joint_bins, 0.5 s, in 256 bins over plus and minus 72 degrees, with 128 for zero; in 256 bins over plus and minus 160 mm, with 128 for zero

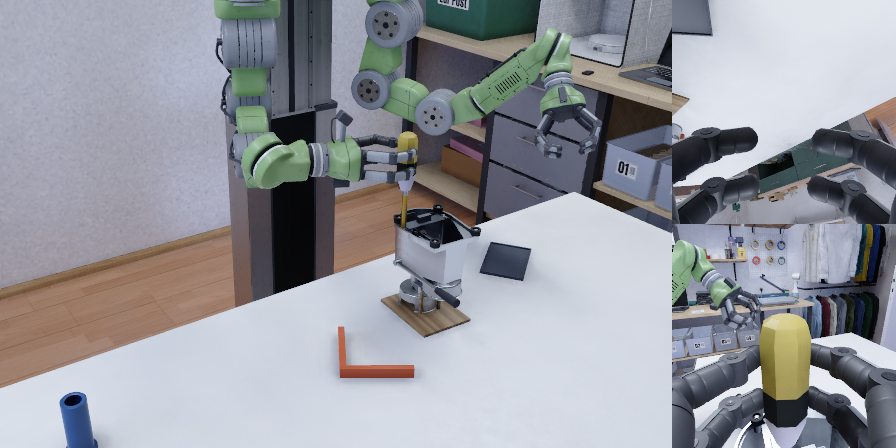R joints 24 -25 78 63 128 -117 65, 511 -114 1095, 34 94 -6, 94 -34 0, 25, tips 18 -20 145, 18 21 146, -18 21 146, -18 -20 145. L joints 30 -13 77 69 84 -128 -103, 562 300 1030, 62 -33 -71, 66 71 24, 34, tips 18 25 131, 18 -25 131, -18 -25 131, -18 25 131. Torso joints 646. Base. Camera 1478 -949 1597, -73 51 -45, 57 82 1

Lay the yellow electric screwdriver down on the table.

128 128 130 129 128 128 131 21 128 128 128 128 128 128 128 128 128 128 128 128 128 128 128 128 128 128 128 69 128 128 128 128 128 128 128 128 128 128 128 128 128 128 128 128
